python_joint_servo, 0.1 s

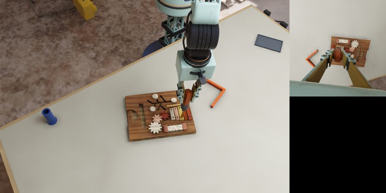R joints 36 52 96 -2 32 -8, 695 -487 216, -1 -1 -100, -46 -89 1, 33. Torso joints 295. Base. Camera 1098 -937 1103, -47 29 -83, 54 84 -1
arm.servo_j([0.626, 0.905, 1.678, -0.030, 0.566, -0.132])
arm.gripper.move(0.033)
torso.move(0.295)
base.move(0.000, 0.000, 0.000)

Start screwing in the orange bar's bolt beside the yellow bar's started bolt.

arm.servo_j([0.626, 0.905, 1.676, -0.031, 0.570, -0.130])
arm.gripper.move(0.000)
